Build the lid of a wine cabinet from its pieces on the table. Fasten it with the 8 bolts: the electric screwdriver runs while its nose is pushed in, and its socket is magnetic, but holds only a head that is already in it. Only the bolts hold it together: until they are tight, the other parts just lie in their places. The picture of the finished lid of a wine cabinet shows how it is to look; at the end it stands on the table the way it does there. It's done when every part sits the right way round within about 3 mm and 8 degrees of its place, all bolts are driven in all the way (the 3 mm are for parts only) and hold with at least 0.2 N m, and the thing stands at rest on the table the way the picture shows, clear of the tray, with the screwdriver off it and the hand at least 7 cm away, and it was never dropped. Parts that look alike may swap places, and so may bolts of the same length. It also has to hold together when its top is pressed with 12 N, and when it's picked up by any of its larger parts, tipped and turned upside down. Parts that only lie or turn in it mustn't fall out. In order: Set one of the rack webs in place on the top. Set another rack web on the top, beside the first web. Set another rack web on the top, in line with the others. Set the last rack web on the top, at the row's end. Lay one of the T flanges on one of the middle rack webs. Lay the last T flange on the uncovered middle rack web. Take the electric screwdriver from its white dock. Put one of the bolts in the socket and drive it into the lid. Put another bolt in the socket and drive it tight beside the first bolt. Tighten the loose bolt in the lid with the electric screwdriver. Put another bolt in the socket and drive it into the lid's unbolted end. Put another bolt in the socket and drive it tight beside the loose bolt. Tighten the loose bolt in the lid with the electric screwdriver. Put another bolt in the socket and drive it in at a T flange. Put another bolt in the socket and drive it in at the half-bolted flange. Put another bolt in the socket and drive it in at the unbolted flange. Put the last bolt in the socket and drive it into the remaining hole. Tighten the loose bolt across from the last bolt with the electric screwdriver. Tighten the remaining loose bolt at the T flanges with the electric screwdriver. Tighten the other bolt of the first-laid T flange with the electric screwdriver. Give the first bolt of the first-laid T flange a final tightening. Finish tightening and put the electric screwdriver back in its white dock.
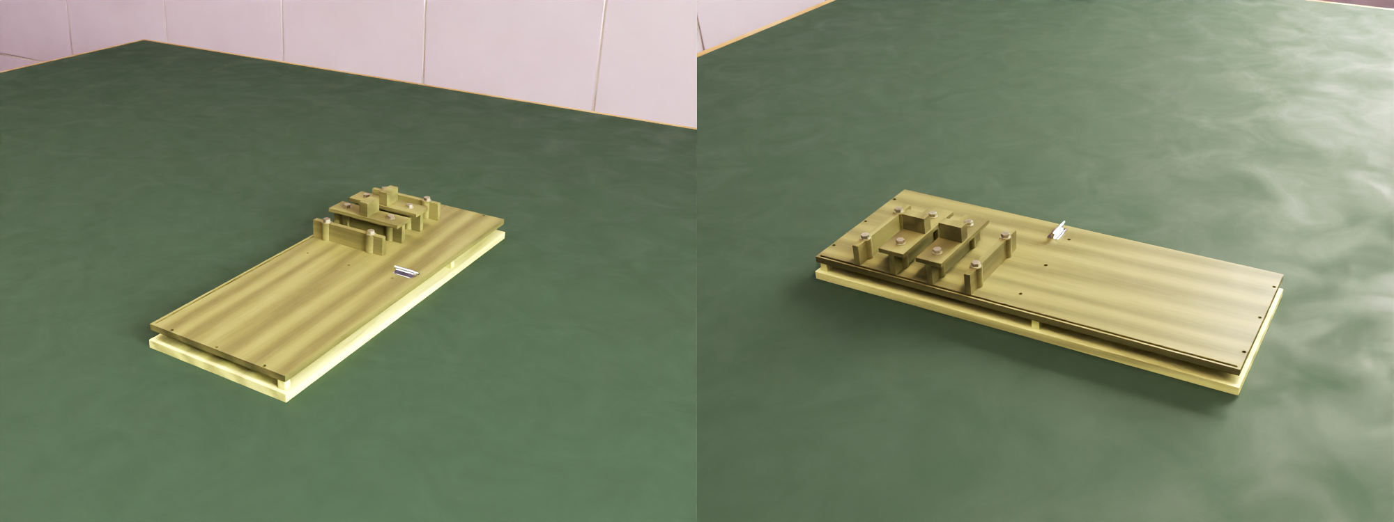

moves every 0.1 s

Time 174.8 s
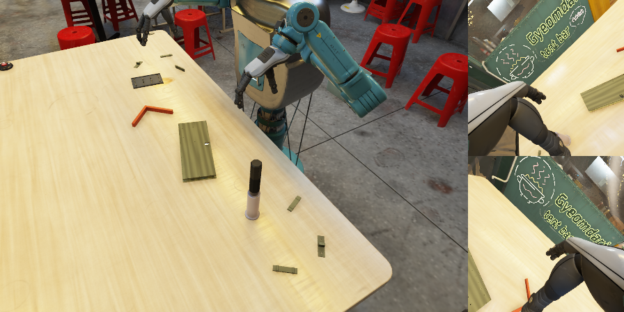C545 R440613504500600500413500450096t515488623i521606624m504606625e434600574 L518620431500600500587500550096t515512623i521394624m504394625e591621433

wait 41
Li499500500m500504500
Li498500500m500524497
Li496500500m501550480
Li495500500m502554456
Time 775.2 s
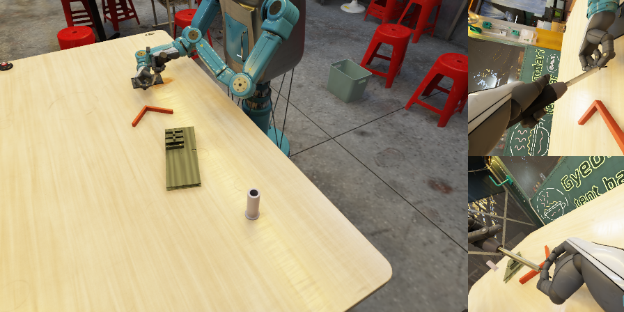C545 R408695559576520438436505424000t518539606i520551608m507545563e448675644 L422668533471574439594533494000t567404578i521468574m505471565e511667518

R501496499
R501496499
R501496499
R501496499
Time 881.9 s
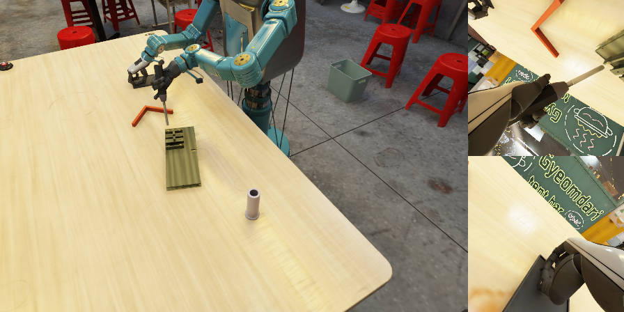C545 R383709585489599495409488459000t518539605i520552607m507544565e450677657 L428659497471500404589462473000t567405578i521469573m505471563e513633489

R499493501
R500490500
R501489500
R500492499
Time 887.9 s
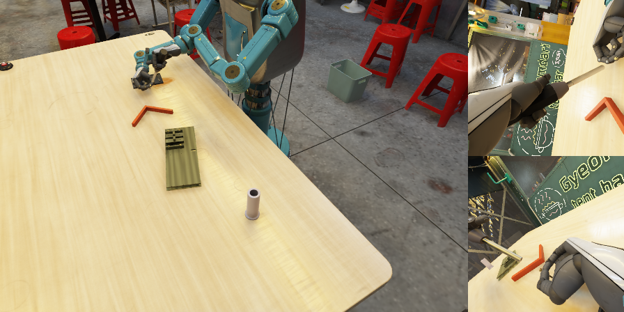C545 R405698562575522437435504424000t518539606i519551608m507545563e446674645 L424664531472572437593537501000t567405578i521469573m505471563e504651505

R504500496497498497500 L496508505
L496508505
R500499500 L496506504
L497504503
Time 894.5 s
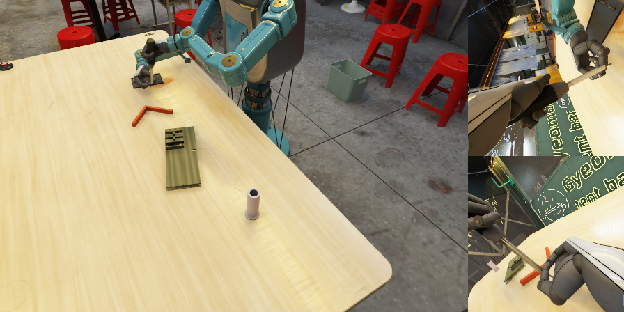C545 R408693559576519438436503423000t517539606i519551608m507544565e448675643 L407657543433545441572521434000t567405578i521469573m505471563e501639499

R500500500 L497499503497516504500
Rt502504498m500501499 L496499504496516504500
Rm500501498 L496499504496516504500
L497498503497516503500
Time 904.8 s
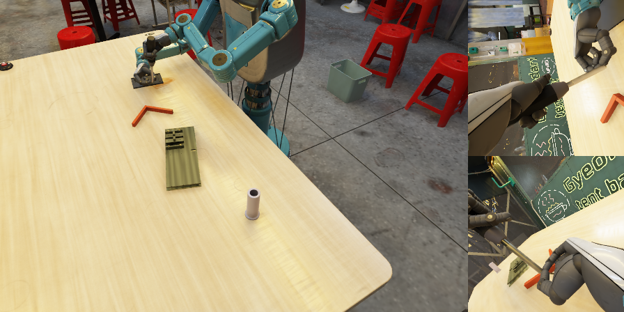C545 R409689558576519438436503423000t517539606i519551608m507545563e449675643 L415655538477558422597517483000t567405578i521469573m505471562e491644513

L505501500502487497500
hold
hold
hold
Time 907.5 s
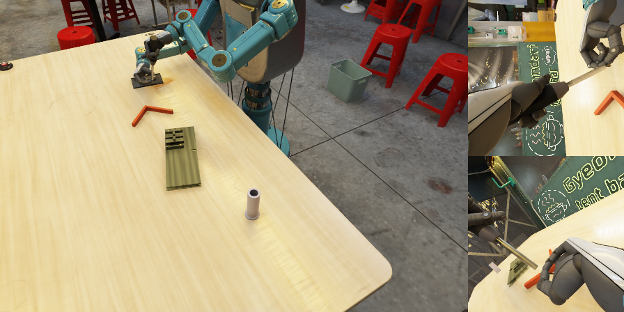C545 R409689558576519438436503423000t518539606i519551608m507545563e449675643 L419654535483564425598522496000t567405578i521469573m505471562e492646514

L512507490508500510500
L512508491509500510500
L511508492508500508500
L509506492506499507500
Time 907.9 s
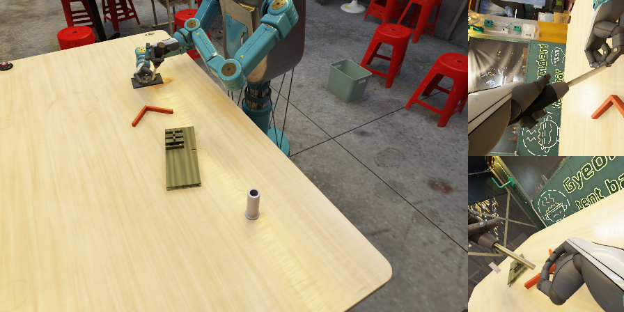C545 R409689558576519438436503423000t518539606i519551608m507545563e449675643 L424658532474569432594535499000t567405578i521469573m505471562e501650507

L506503495504499505500
hold
hold
hold
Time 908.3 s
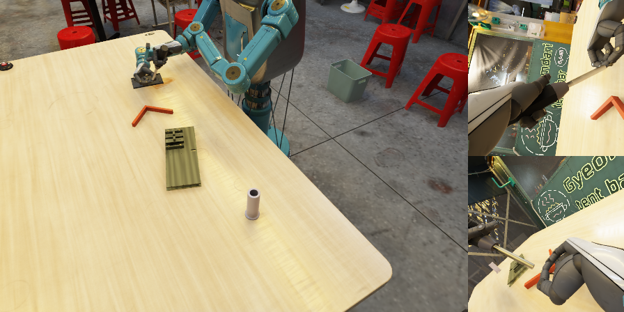C545 R409689558576519438436503423000t518539606i519551608m507545563e449675643 L425659531471570435592539501000t567405578i521469573m505471562e504652505

Ri501496498
hold
hold
hold
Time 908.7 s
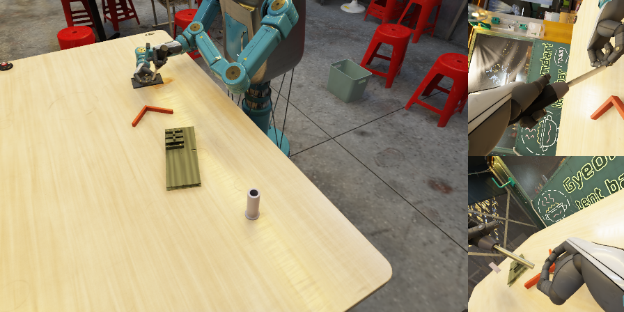C545 R409689558576519438436503423000t518539606i520551608m507545563e449675643 L425659530471570434592539501000t567405578i521469573m505471562e504652505

hold
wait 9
R501499499
R503497496
R505495494
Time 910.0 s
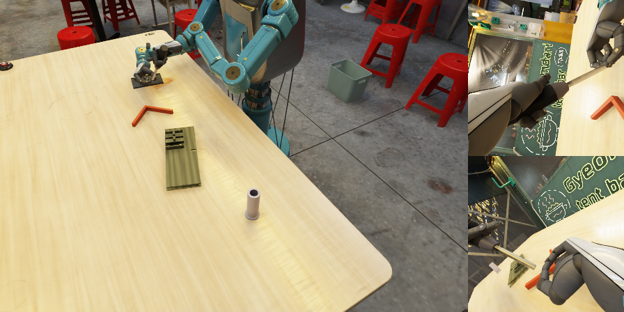C545 R410688556576519438436503423000t518539606i520551608m507545563e449675643 L425659531471570434592539501000t567405578i521469573m505471562e504652506

R504493496
R502494498
R501495499
R501496499t501504498
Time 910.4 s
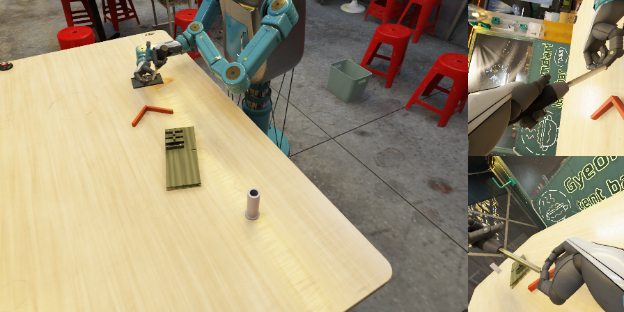C545 R411686555576520438436503423000t518539606i520551608m507545563e450676643 L425659530471570434592539501000t567405578i521469573m505471562e504652506

R501496499
R501497499
R501497499
hold
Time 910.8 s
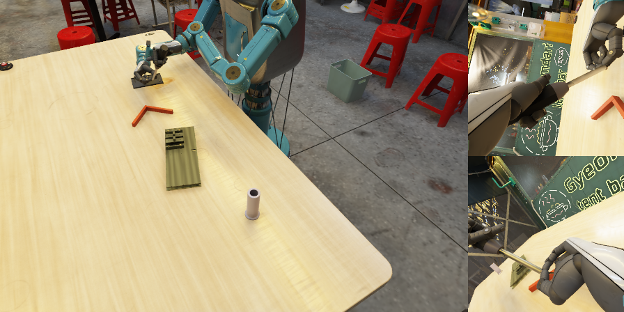C545 R411685555576520438436503423000t518539606i520551608m507545563e450676643 L425659530471570435592539501000t567405578i521469573m505471562e504652505

R501499499
hold
hold
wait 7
L499500501500502500500
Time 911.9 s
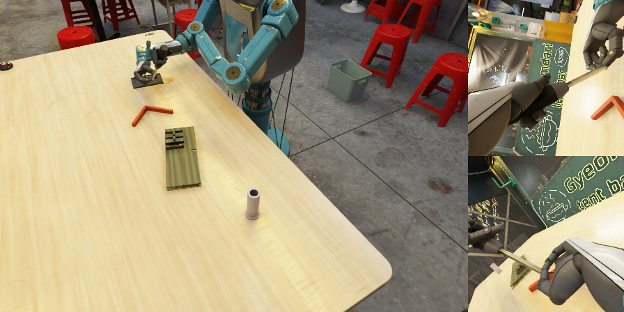C545 R411686555576519438436503423000t518539606i520551608m507545563e450676643 L425659530471570435592539501000t567405578i521469573m505471562e504652505

L497499501500503500500
L495497502498503499500
L494495504497504497500
L492494506495504495500
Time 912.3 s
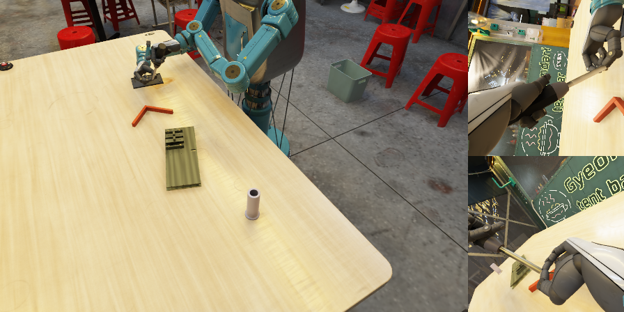C545 R411685555576519438436503423000t518539606i520551608m507545563e450676643 L423657531469568434593537494000t567405578i521469573m505471562e504650505

L491493506494504494500
Rt502504498 L490492506493504494500
L490492506493504494500
Ri500495497 L490492507493503494500
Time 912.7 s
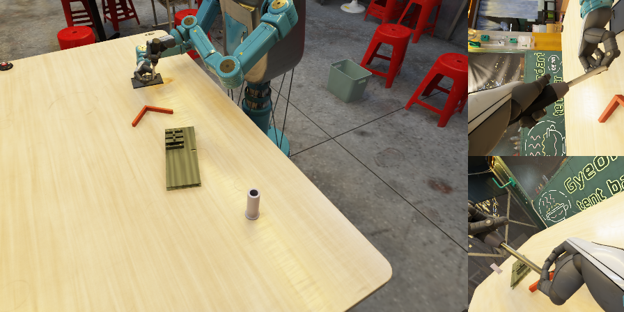C545 R411685555576519438436503423000t517539606i520551608m507545563e450676643 L419654533471564429595527486000t567405578i521469573m505471562e499646507

L490493507493503494500
R500498500 L490493507492503494500
Ri501496497 L491494508493504495500
R500499500 L493496506494508498500e496491498
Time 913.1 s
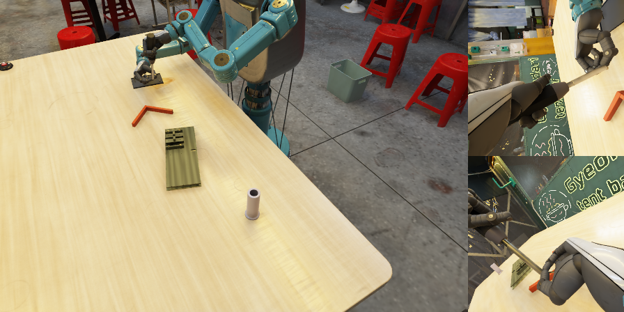C545 R411685555576519438436503423000t517539606i519551608m507545563e450676643 L415651536472559424596517478000t568405578i521469573m505471562e493642510

R501500500 L494498503496511501500
L495498501497514504500
L495498501498515504500
L496499502498516504500
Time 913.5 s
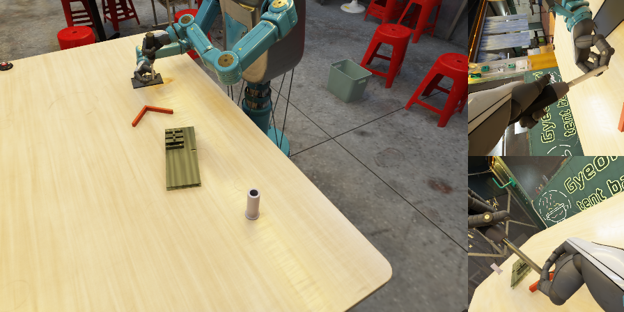C545 R411685555576519438436503423000t518539606i519551608m507545563e450676643 L412650537455554429589519458000t568405578i521469573m505471562e497641504

L496499503497516505500
L496499503497516505500
L496498503497516504500
L496498503497516504500e515493485
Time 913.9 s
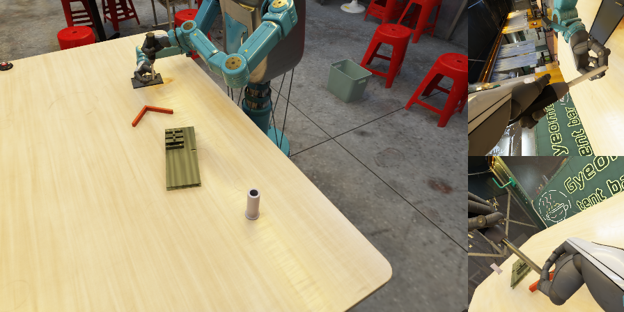C545 R411685555576519438436503423000t518539606i519551608m507545563e450676643 L410650539436547439575521438000t568405578i521469573m505471562e503640498

L496498503497516504500
L496499504498516504500
L496499504498516504500
L496499504497517504500
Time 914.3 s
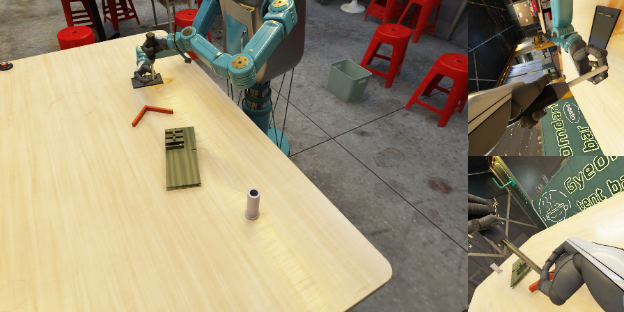C545 R411685555576519438436503423000t517539606i519551608m507545563e450676643 L407649541421541454557522421000t568405578i521469572m505471562e509637492

L497498504497517504500
L497498504497516504500
L497498504498515504500
L498499503499509503500
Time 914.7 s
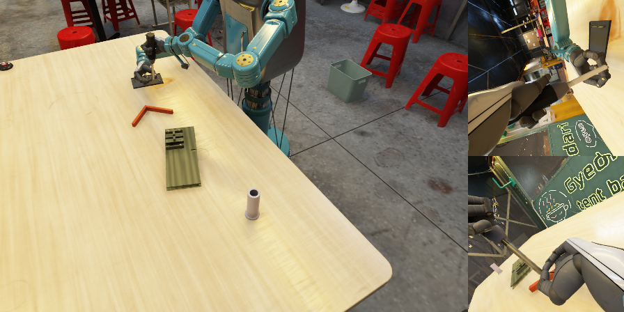C545 R411685555576519438436503423000t517539606i519551608m507545563e450676643 L406648543411536472537521410000t568405578i521469572m505471562e513633489

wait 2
L500500500
hold
L500500500500500501500
hold
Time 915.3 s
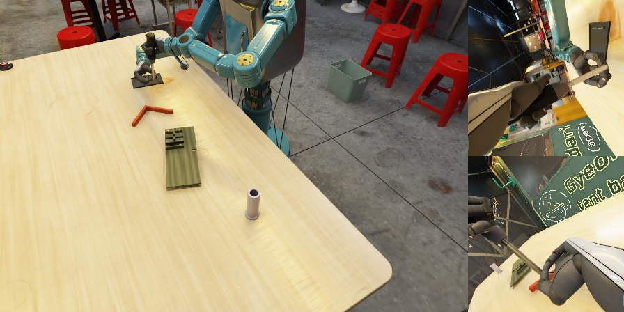C545 R411685555576519438436503423000t517539606i519551608m507545563e450676643 L406648543410535473536521409000t568405578i521469572m505471562e513633488

L500499499
L500498499
L501496499
L501495499
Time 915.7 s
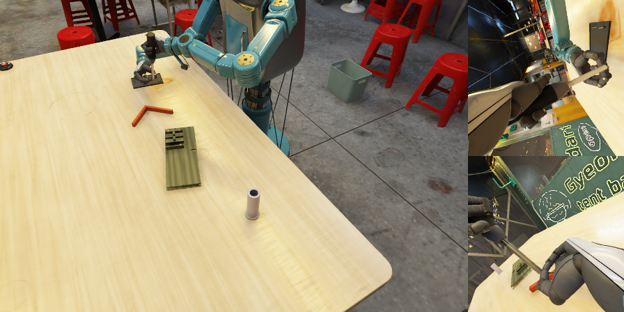C545 R411685555576519438436503423000t518539606i519551608m507545563e450676643 L406647543410534473536521409000t568405578i521469572m505471562e513633488

L501495499500500500500
L500495500
hold
hold
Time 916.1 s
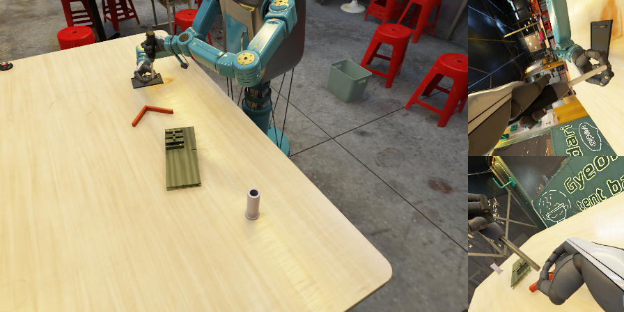C545 R411685555576519438436503423000t519539606i519551608m507545563e450676643 L406646543410534473536521409000t568405578i521469572m505471562e513632488

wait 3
L501499500500500499500
hold
hold
L500500500
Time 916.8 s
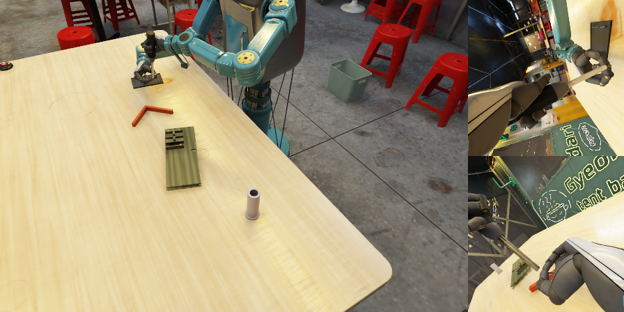C545 R411685555576519438436503423000t519539606i519551608m507545563e450676643 L406646543410535473536521409000t568405578i521469572m505471562e513631488

L501500499501500500500
R500500500 L506499496503500503500
L511498492506499506500
L513501489508499509500
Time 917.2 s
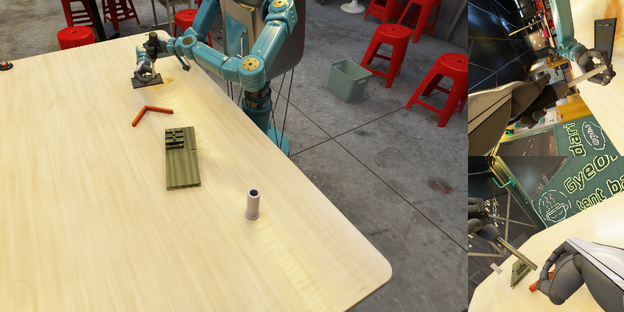C545 R411685555576519438436503423000t519539606i519551608m507545563e450676643 L409645541408530474535528411000t568405578i521469572m505471562e517636487

L513503488508500510500
L514504488508500510500
L513504488508499509500
Rt500505498 L512504490507499508500
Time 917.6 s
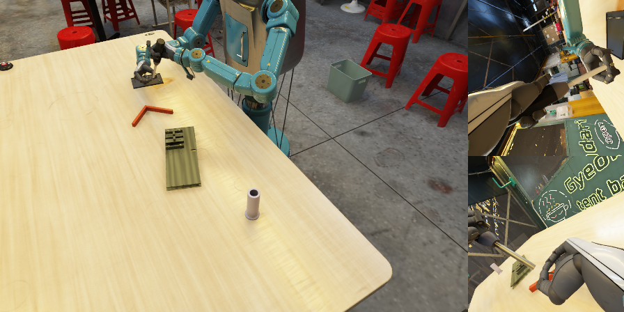C545 R411685555576520438436503423000t519539606i519551608m507545563e450676643 L414647536405520476530543415000t568405578i521469572m505471562e529651491

L509503492505499506500
L505501495503500503500
L502500498
hold
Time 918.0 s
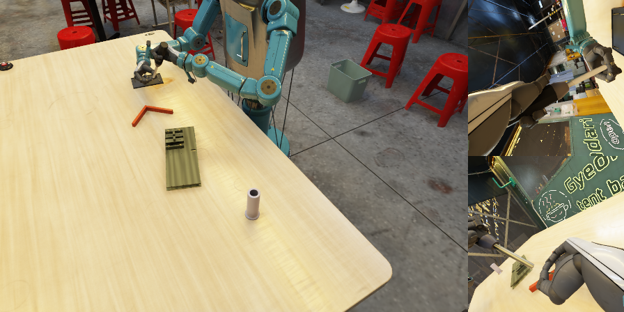C545 R411685555576519438436503423000t518539606i519551608m507545563e450676643 L416647534404517477528547416000t568405578i521469572m505471562e534658494

L500500501
hold
Ri501496498 L500500501500500500500
hold
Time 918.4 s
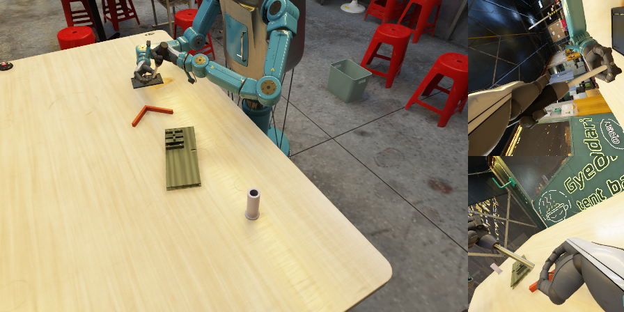C545 R411685555576519438436503423000t518539606i520551608m507545563e450676643 L416647534404517477528547416000t568405578i521469572m505471562e534658494

hold
Ri500496498
hold
hold
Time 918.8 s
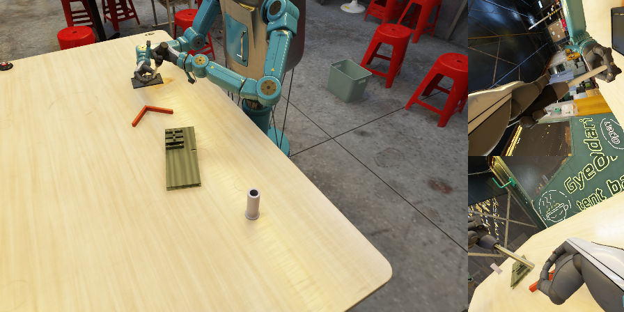C545 R411685555576519438436503423000t518539606i519551608m507545563e450676643 L416647534404517477528547416000t568405578i521469572m505471562e534658495

Rt501505497
hold
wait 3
R501499499
R504496498
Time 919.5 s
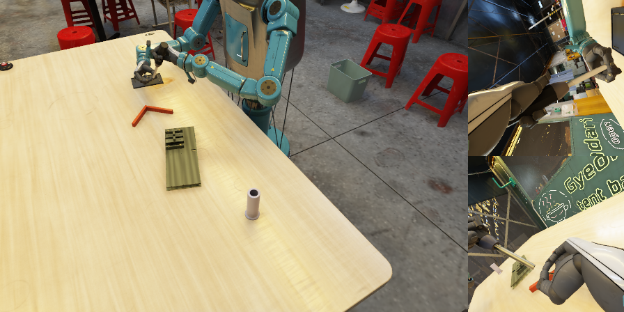C545 R412685555576519438436503423000t518539606i519551608m507545563e450676643 L416647534404517477528547416000t568405578i521469572m505471562e534658495

R506494497
R505494497
R502495498
R501495499
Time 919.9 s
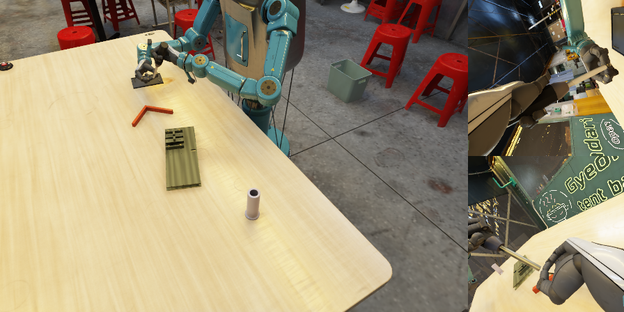C545 R413683554576520438436503423000t518539606i519551608m507545563e451676643 L416647534404517477528547416000t568405578i521469572m505471562e534658495

R501495499
R501496499
R501497499
R501497499
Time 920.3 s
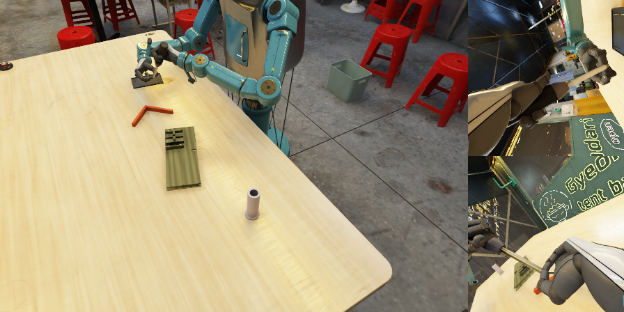C545 R413681554576520438436503423000t518539606i519551608m507545563e451676643 L416647534404517477528547416000t568405578i521469572m505471562e534658494

R501497499
R501497499
hold
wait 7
L500501500500499500500
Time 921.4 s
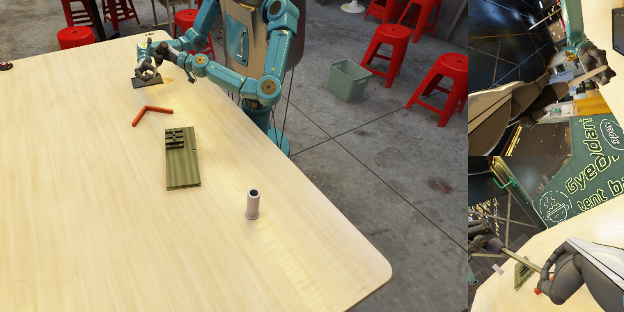C545 R413681554576520438436503423000t517539606i519551608m507545563e451676643 L416647534404517477528547416000t567405578i521469572m505471562e534657494

L500501501500498500500
L500501501500497499500
R500499499 L498499503499496498500
L496498504498496497500
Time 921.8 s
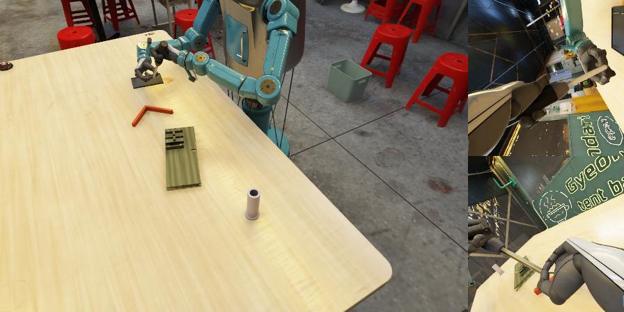C545 R413681554576519438436503423000t517539606i519551608m507545563e451676643 L416647534405519474532546417000t568405578i521469572m505471562e533657494

R501499499 L494497506497497495500e485484491
L492496507496497493500
L491496507495497491500
R501499500 L490496507495497491500
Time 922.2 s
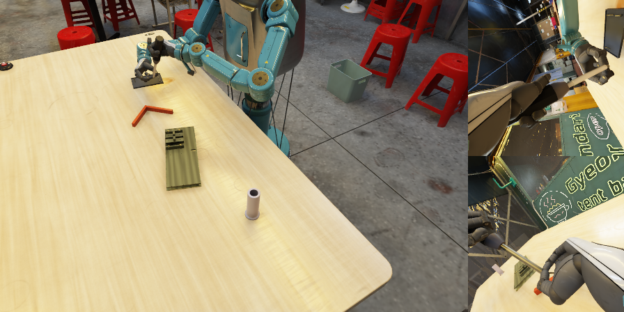C545 R413681554576519438436503423000t517539606i519551608m507545563e451677643 L413645537409527469540537416000t568405578i521469572m505471562e526648489

L490496507495497491500
L490497507495497491500
L490497506495497491500
L490497505496497491500
